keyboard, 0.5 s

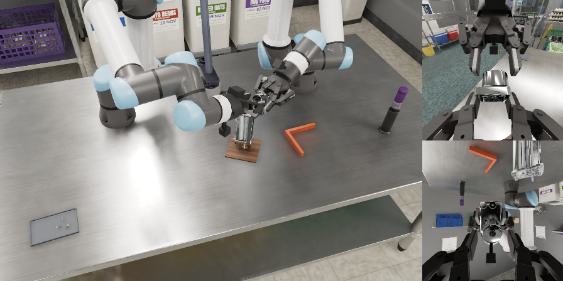R 119 703 845, 64 38 66, -72 1 69, 48. L 157 738 879, -64 38 -67, -72 1 69, 39. Camera 1043, 0 72 70, 100 1 0

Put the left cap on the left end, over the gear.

R> d10 f6 w10 L> x9
